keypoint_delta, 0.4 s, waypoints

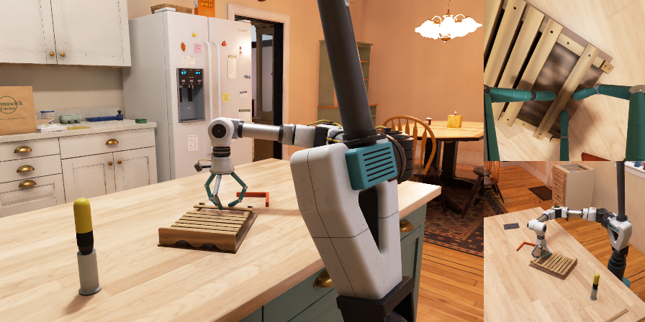R -69 434 1230, 0 100 0, 23 0 97, 35, tips 0 -24 168, 21 12 167, -21 12 168. Base. Camera 446, 0 20 98, 100 1 0

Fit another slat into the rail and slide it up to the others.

R501500499500501511496501493t500505500i496498500m504497500 B500500500
